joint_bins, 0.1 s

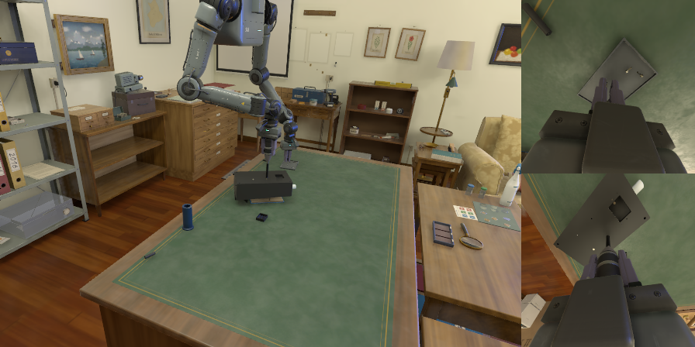R joints -20 13 -19 108 -38 -83 -30, 249 -139 259, 0 0 -100, 100 0 0, 37. L joints -16 16 -3 57 -16 -41 146, 184 377 39, -4 5 -100, 79 61 0, 10. Torso joints 777. Base. Camera 742 -1447 750, -34 85 -40, 92 39 5

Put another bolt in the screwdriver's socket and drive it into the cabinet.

129 129 126 127 129 129 129 74 128 128 128 128 128 128 128 27 128 128 128 128
